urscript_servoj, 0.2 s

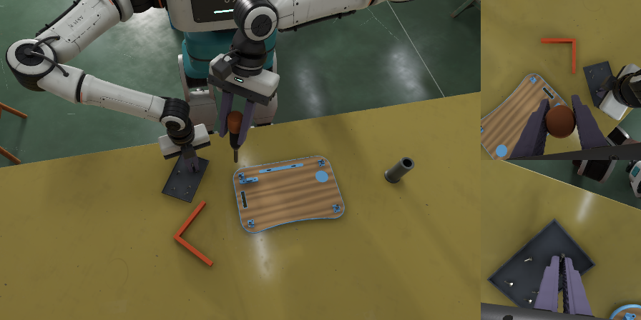R joints 95 43 -116 118 -102 67 -114, 394 -172 16, 7 2 -100, -20 98 0, 7. L joints 120 14 -97 97 -76 73 -132, 457 -51 280, 29 -20 -94, -58 -82 0, 35. Torso joints 310. Base. Camera 806 -93 871, -43 7 -90, 16 99 0
servoj([1.6562, 0.7574, -2.0196, 2.0634, -1.7742, 1.1686, -1.9945]) # right
rq_move(241) # right
servoj([2.1011, 0.2371, -1.6977, 1.6859, -1.3228, 1.2738, -2.3070]) # left
rq_move(186) # left
set_torso([0.310])
set_base([0.000, 0.000, 0.0000])

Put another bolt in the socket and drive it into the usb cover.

rq_move(255) # right
servoj([2.1023, 0.2372, -1.6963, 1.6853, -1.3210, 1.2757, -2.3075]) # left
rq_move(206) # left
set_base([0.000, 0.000, 0.0004])
